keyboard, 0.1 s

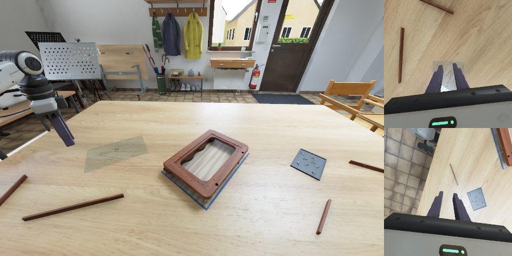R 437 200 172, 0 100 0, -18 0 98, 30. L -455 315 401, 0 100 0, -63 0 77, 30. Base. Camera 434, 0 55 84, 100 0 0

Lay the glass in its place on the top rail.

R> a1 r1 L> a4 s4 q1 B 0 0 -2.5
